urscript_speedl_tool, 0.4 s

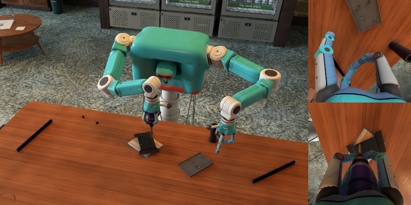R -3 1011 1252, 1 100 0, -84 1 -55, 27, tips 0 -18 122, 20 0 122, 0 23 122, -20 0 122. L 337 1015 1099, 0 100 0, -84 0 54, 0, tips 0 3 110, 75 0 122, 0 -4 110, -76 0 122. Base. Camera 1156, 0 58 81, 100 -1 0

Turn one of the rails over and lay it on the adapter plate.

speedl(in_tool([-0.001, -0.001, -0.012, 0.00, 0.00, -0.07]), a=5) # right
rq_move(230) # right
set_thumb([0.000, 0.000, 0.000]) # right
set_index([0.000, 0.000, 0.000]) # right
set_middle([0.000, 0.000, 0.000]) # right
set_ring([0.000, 0.000, 0.000]) # right
speedl(in_tool([0.000, 0.000, 0.000, 0.00, 0.00, 0.00]), a=5) # left
rq_move(254) # left
set_thumb([0.000, 0.000, 0.000]) # left
set_index([0.000, 0.000, 0.000]) # left
set_middle([0.000, 0.000, 0.000]) # left
set_ring([0.000, 0.000, 0.000]) # left
set_base([0.000, 0.000, 0.000])
